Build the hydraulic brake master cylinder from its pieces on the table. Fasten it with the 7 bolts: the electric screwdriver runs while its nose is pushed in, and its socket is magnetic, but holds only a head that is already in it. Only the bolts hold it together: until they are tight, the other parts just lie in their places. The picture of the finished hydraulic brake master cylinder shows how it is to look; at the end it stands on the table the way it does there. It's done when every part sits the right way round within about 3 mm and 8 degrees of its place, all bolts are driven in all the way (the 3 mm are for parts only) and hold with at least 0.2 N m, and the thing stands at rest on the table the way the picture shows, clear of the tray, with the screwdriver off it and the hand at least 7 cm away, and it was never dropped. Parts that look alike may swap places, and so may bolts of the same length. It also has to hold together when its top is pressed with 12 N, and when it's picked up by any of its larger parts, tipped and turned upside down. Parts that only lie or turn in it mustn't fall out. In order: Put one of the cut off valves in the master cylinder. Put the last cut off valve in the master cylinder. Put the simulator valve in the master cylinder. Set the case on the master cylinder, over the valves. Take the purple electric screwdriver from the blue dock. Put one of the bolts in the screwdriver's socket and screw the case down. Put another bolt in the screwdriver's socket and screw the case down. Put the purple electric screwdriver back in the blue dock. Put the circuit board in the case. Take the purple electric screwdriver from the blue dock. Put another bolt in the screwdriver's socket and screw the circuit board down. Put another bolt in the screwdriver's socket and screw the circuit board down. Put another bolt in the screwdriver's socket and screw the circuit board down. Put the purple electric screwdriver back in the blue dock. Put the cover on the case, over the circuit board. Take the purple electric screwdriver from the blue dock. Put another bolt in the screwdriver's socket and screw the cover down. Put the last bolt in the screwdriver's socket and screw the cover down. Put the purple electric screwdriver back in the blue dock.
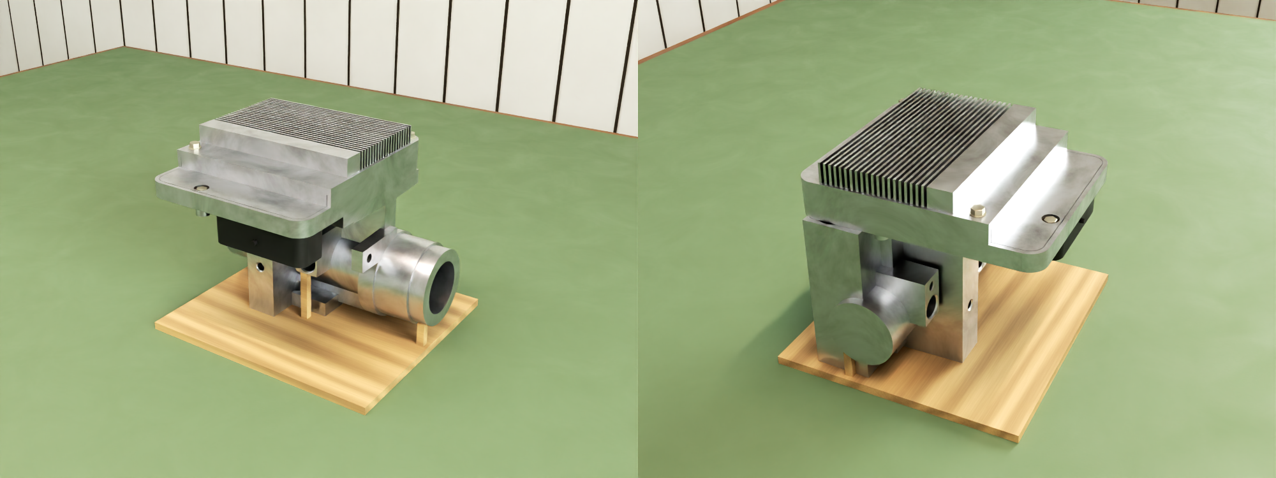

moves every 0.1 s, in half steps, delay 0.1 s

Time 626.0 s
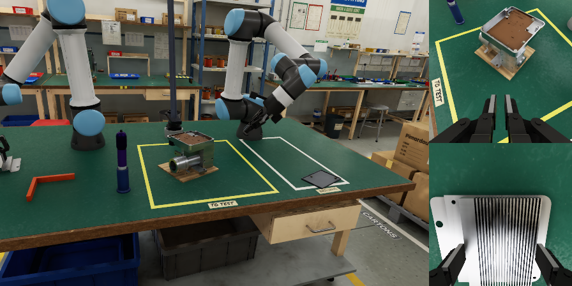C521 R294630498507600504412508452085 L534585512436577507511501599011

R500504500500500500490
hold
hold
hold
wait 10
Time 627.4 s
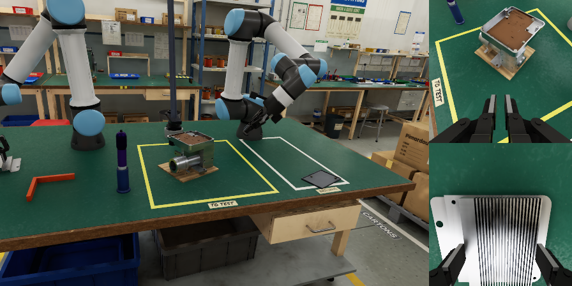C521 R294630498508600504412509452085 L534585512436577507511501599011

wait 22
R500496500 L500494500
R498474500 L500472502
R500444500500498502500 L493458512500496502503
R510414503500494502500 L480470541500486508503
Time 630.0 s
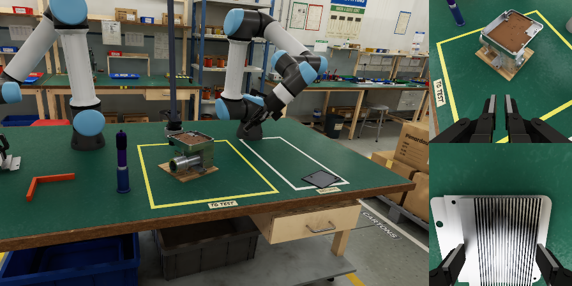C521 R294627498507600504413508452085 L534581513436577506511501599011

R520400505498490500500 L466492570497480516494
R526398505498488500500 L458508582497478520500
R528400505500486500500 L456518584497476522500
R532400506500484500500 L458524584499476522500
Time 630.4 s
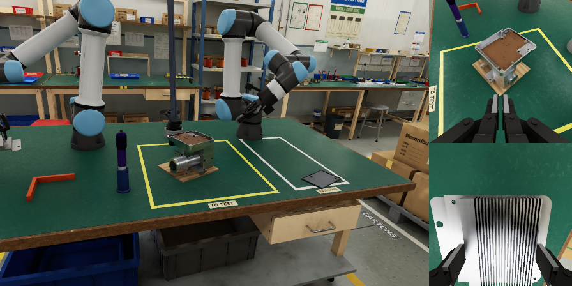C521 R298607499506600503416506446085 L527580528427568495495503600005

R534400504500482498500 L460528580501478522495
R536402504500482498500 L456530572501482520500
R538404504500482498500 L455530558499486518500
R540402506500482500500 L456526530499492510500
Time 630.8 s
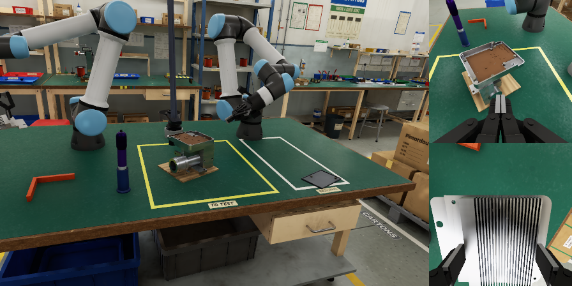C521 R306586500505600503424506435085 L517586545419556482479501598000

R542398506500482500500 L464518508502498504500
R542400508500482498500 L482508499
R542400508500480498500 L496502498
R542402508498480498500
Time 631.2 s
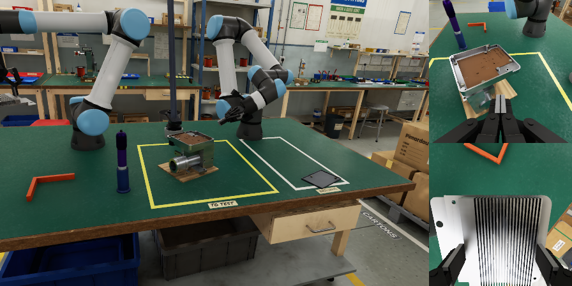C521 R315565501504600503434505425085 L511590547418553480477500597000

R546404508498482498500
R552408509500480498500
R560414509500478500500
R570424512500478500500
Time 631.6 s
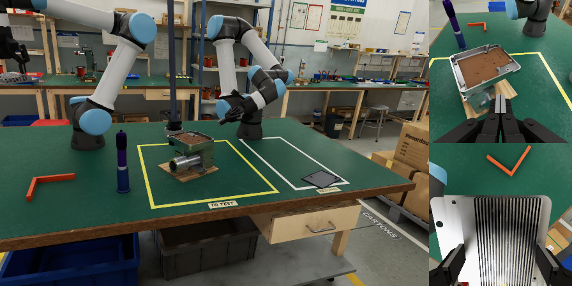C521 R325545503504600503446504416085 L511590547418553481477500597000

R579436512500478498500
R587444512498478498500
R589454513498478498500
R593462513498478500500
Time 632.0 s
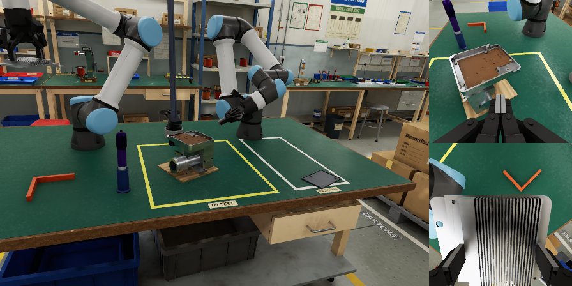C521 R343532506503600502460503408085 L511590547418553481477500597000

R597472515500480500500
R601480517500480498500
R599492515498482498500
R603496515498482498500
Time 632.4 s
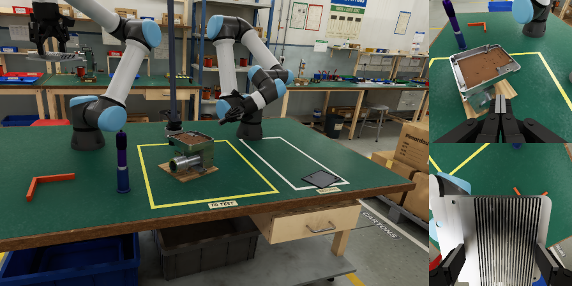C521 R364527509503600503475503403085 L511590547418553481477500597000

R603496517498480498500
R603496517500480498500
R603496517498482498500
R599498517498482498500
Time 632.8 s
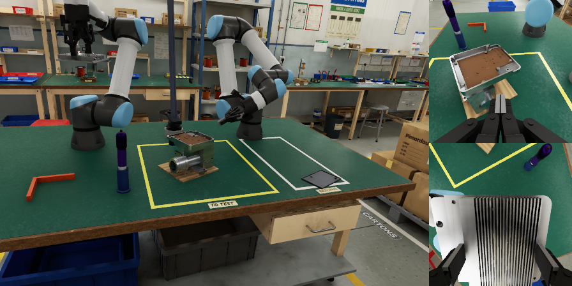C521 R387527513502600502489502401085 L511590547418553481477500597000

R599496519498482498500
R601496517500482498500
R599498515500482498500
R601498515500482498500
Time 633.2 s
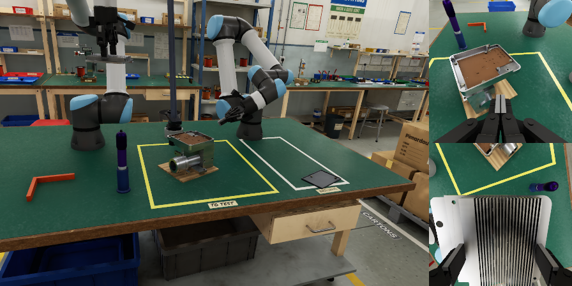C521 R409527517501600502502502400085 L511590547418553481477500597000

R603498517500480498500
R603498517500480498500
R603502517500482498500
R601506515500482498500
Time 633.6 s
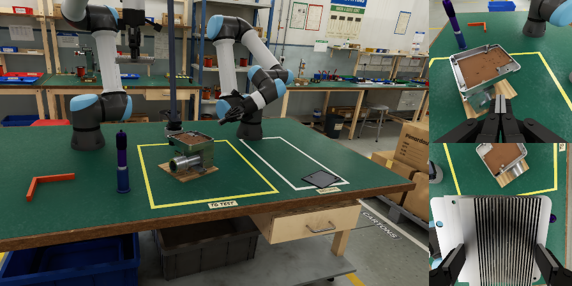C521 R431527521500600501516501401085 L511590547418553481477500597000

R601512515500480498500
R599518513500480498500
R598528511500480498500
R591540513500478498500
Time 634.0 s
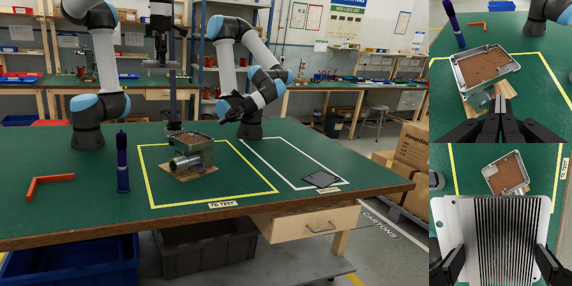C521 R453531524500600501530501405085 L511590547418553481477500597000

R585550514498478498500
R577560512498478498500
R570572510500478498500
R556578509500480498500
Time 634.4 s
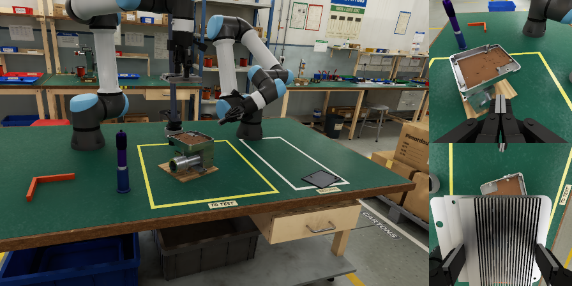C521 R471543527499600501546501411085 L511590547418553481477500597000

R546586510500482498500
R540586510500482498500
R536582506500482498500
R536582504498484500500
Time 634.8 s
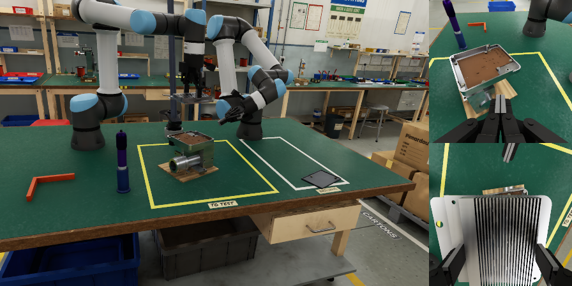C521 R481562530499600501558501419085 L511590547418553481477500597000

R534582504498486500500
R530578504500486498500
R524566503500488498500
R514556503
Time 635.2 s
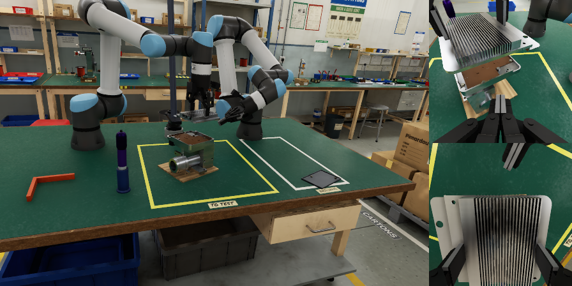C521 R488580531499600501567501426085 L511590547418553481477500597000

R506542500498498498500
R502520498
R500502500
hold
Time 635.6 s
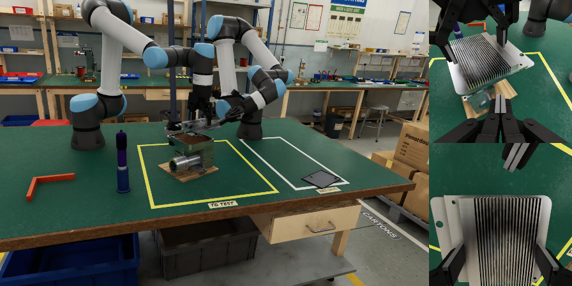C521 R489588531500600500568500427085 L511590547418553481477500597000

hold
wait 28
R494502494502500500500
R485512481504500496500
R479520473506500494500
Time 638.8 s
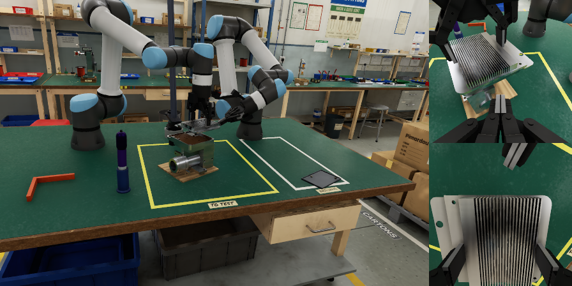C521 R488588530500600501568501427085 L511590547418553481477500597000

R477520473506500494500
R481520477504500494500
R487520483
R492516492
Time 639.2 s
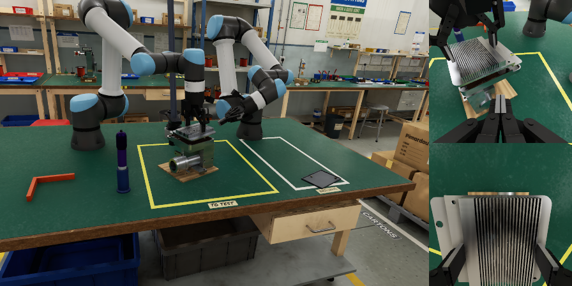C521 R484593525505600505568501427085 L511590547418553481477500597000

R494508494
R494502496
hold
R496500498498498502500
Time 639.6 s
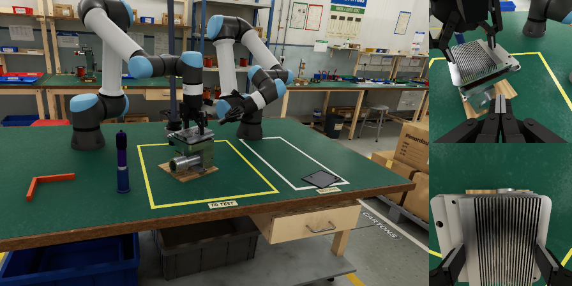C521 R483595524505600505568500426085 L511590547418553481477500597000

R496500498496496504500
R498502498496496506500
R498502498494498508500
R500502498494498508500
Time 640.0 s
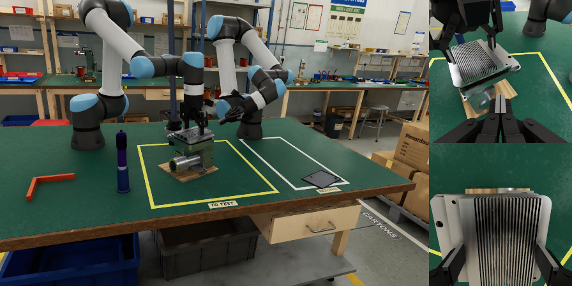C521 R483596524503600504568501426085 L511590547418553481477500597000

R502502498
hold
hold
hold
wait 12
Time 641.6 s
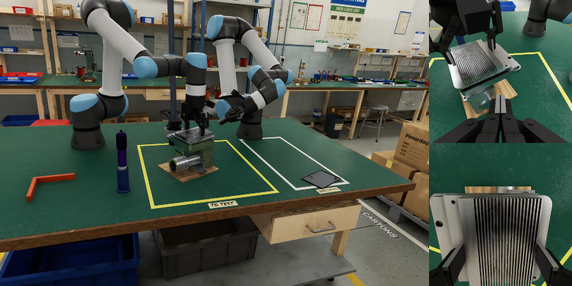C521 R483596524500600502568502427085 L511590547418553481477500597000

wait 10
R502496500
R502490500
R502484500
R500482500
R500486500
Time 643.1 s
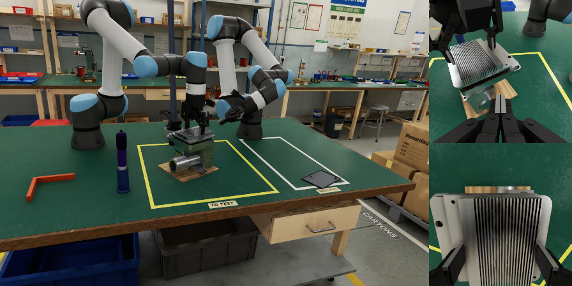C521 R483595524500600501568501427085 L511590547418553481477500597000

hold
R500496500
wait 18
R500498500
R500506504504500496500
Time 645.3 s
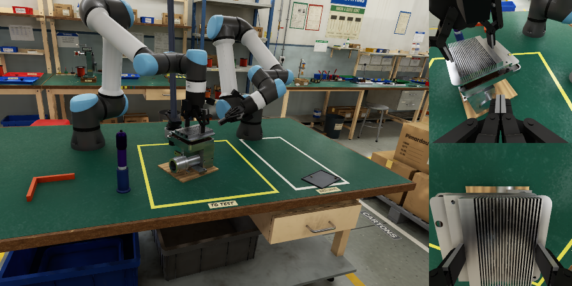C521 R483593524500600501568501427085 L511590547418553481477500597000

R498512506506500494500
R496508502
R496500498500500498500
R496498496
